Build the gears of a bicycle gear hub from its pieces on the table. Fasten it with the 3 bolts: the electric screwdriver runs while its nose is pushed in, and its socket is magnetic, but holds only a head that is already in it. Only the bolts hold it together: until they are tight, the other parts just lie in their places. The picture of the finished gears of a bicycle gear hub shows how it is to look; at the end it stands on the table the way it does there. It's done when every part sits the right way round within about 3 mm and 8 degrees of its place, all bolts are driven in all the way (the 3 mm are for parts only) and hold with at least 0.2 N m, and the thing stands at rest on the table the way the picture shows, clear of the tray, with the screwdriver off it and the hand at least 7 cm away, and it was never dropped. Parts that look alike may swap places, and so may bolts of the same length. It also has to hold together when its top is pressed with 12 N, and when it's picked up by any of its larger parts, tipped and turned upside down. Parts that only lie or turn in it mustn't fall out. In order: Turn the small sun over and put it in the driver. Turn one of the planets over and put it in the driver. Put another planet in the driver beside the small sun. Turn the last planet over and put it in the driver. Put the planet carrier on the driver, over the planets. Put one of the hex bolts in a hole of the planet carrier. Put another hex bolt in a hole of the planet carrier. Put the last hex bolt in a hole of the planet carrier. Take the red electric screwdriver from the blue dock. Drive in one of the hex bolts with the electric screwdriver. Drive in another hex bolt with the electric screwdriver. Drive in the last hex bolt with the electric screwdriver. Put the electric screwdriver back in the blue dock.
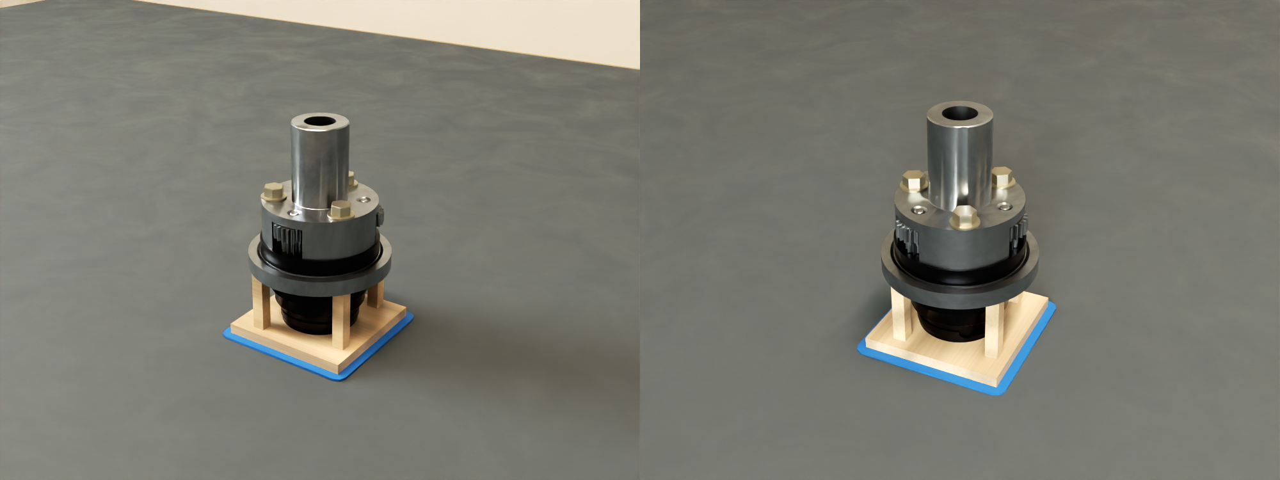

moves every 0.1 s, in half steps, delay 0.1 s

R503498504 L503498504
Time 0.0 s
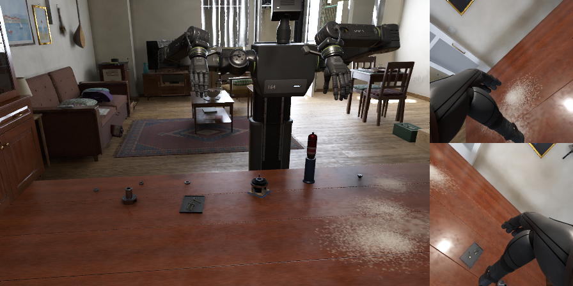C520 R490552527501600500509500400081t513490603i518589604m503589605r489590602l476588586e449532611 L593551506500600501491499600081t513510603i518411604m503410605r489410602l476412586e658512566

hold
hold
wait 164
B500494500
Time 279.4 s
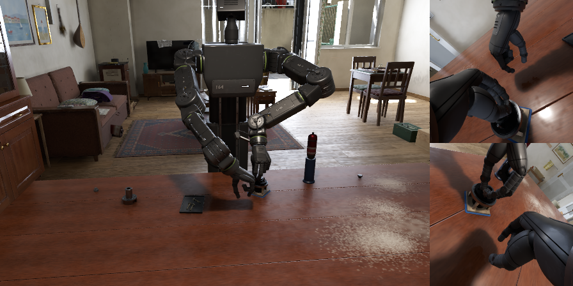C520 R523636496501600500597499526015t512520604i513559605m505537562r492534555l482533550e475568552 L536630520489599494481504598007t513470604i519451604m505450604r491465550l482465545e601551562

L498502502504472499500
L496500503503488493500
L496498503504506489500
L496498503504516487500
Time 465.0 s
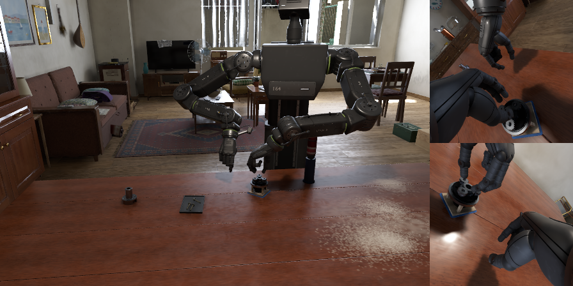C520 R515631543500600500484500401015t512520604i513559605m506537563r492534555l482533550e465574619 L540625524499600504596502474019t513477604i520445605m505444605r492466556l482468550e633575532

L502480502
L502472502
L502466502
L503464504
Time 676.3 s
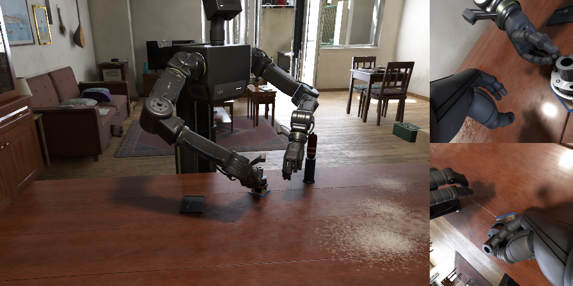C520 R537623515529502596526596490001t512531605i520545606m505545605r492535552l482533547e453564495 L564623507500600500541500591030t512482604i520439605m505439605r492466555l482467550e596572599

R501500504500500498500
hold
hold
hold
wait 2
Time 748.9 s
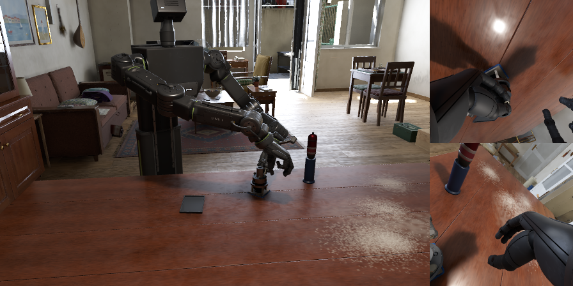C520 R553617501501600500600499491030t512518605i520560606m505561606r492534555l482533550e460558524 L547624526463494407513401501002t513468605i520453605m505454606r492465552l482467548e542596639

hold
L496500501
hold
hold
L496500501
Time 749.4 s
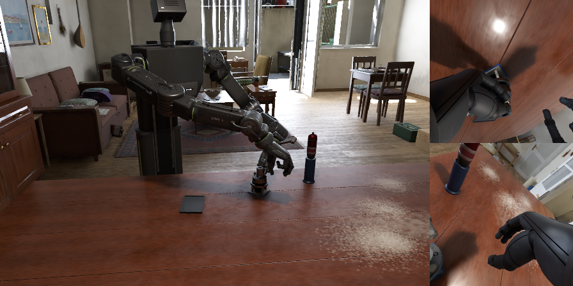C520 R553617501501600500600499491030t512518605i520560606m505561606r492534555l482533550e460558524 L547624526463494407513401502002t513468605i520453605m505454606r492465552l482467548e542596639

L496502501
L496504501
hold
L496502501
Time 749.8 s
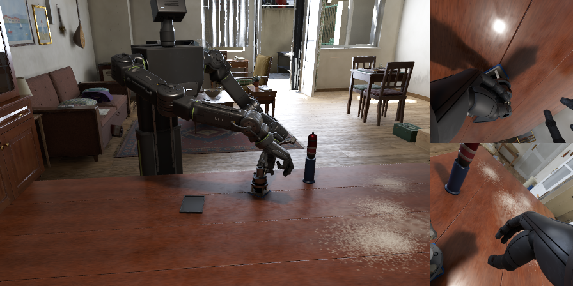C520 R553617501501600500600499491030t512518605i520560606m505561606r492534555l482533550e460558524 L546625526463494407513401502002t513468605i520453605m505454606r492465552l482467548e542596639

L498502500
L498502500
hold
hold
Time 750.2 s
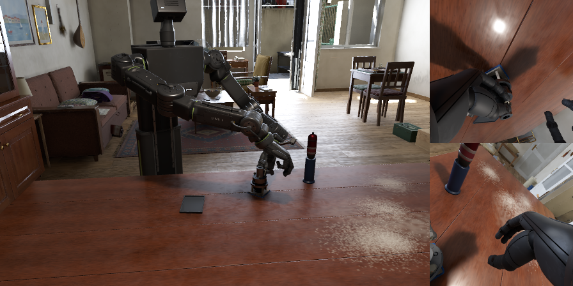C520 R553617501501600500600499491030t512518605i520560606m505561606r492534555l482533550e460558524 L546625526463494407513401502002t513468605i520453605m505454606r492465552l482467548e542596639

hold
hold
hold
hold
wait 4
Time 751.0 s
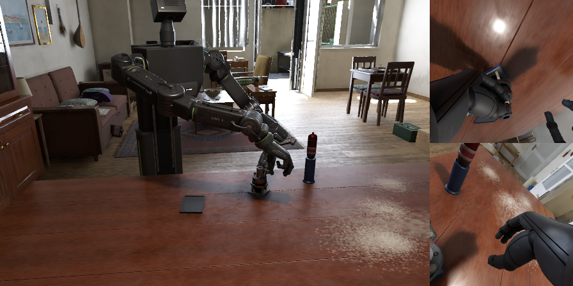C520 R553617501501600500600499491030t512518605i520560606m505561606r492534555l482533550e461558524 L546625526463494407513401502002t513468605i520453605m505454605r492465552l482467548e542596639

hold
hold
hold
hold
hold
Lt500494498
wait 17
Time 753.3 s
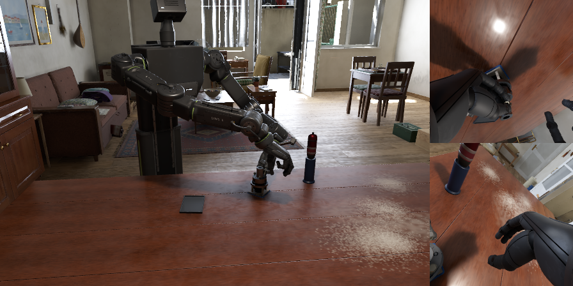C520 R553617501501600500600499491030t512518605i520560606m505561606r492534555l482533550e461558524 L546625526463494407513401501002t513468605i520453605m505454605r492465552l482467548e542596639

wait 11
Lm500502499
hold
hold
hold
Li499501500
hold
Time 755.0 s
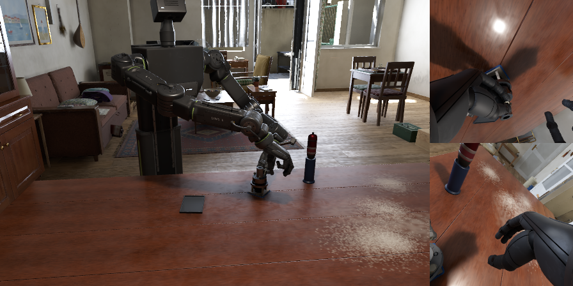C520 R553617501501600500600499491030t512518605i520560606m505561606r492534555l482533550e461558524 L546625526463494407513401501002t513468605i520453605m505454605r492465552l482467548e542596639

hold
hold
hold
hold
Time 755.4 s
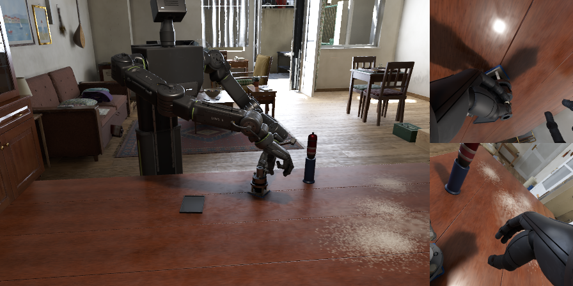C520 R553617501501600500600499491030t512518605i520560606m505561606r492534555l482533550e461558524 L546625526463494407513401501002t513468605i520453606m505454605r492465552l482467548e542596639

hold
hold
hold
hold
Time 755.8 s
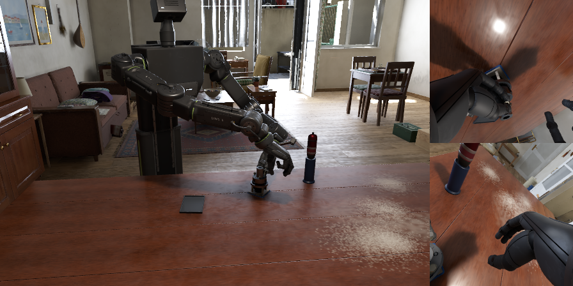C520 R553617501501600500600499491030t512518605i520560606m505561606r492534555l482533550e461558524 L546625526463494407513401501002t513468605i520453606m505454605r492465552l482467548e542596639

hold
Lt500497500i500501500m500501500
Lt500501500i500499500m500499500
hold
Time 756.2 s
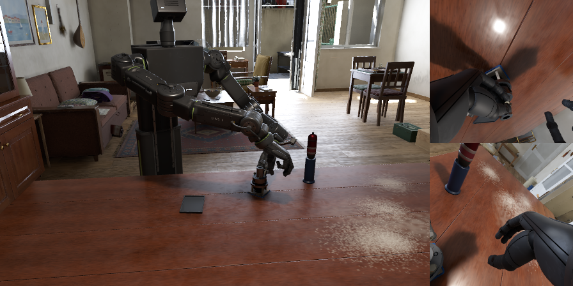C520 R553617501501600500600499491030t512518605i520560606m505561606r492534555l482533550e461558524 L546625526463494407513401501003t513469605i520453606m505454606r492465552l482467548e542596639

Lt500502500i500498500m500498500
Lt500502500i500497500m500496500
Li500497500
hold
